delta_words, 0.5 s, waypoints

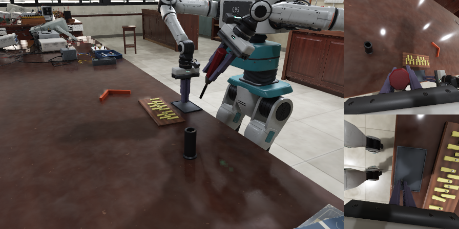R 64 473 1253, -1 100 0, -92 0 -40, 9. L 134 251 925, -52 83 21, -45 -47 76, 33. Base. Camera 489, 0 40 91, 100 0 0

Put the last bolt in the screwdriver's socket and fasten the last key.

R left 1 down 2 tipaway 0 close 9 L right 1 up 1 close 33 B500500500
